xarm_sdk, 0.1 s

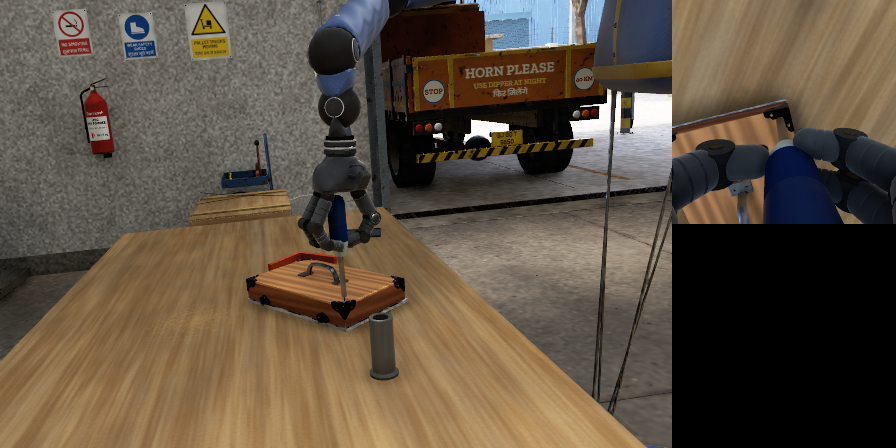R 715 241 925, 5 3 -100, 79 61 6, 17, tips 0 -21 157, 15 16 159, -15 22 159. Base. Camera 542 1303 1222, 16 -96 -23, -99 -15 -8
arm.set_servo_cartesian([714.7, 240.7, 925.0, 176.6, 0.7, 127.5])
arm.set_gripper_position(93)
arm.move_thumb(0.0, -20.5, 156.7)
arm.move_index(15.2, 15.5, 158.9)
arm.move_middle(-15.2, 21.9, 159.2)
base.move(0.0, 0.0, 0.0)

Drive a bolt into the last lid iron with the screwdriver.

arm.set_servo_cartesian([716.7, 240.9, 924.9, 176.6, 0.8, 127.5])
arm.set_gripper_position(10)
arm.move_thumb(0.0, -7.8, 150.0)
arm.move_index(15.2, 10.5, 156.2)
arm.move_middle(-15.2, 4.9, 151.0)
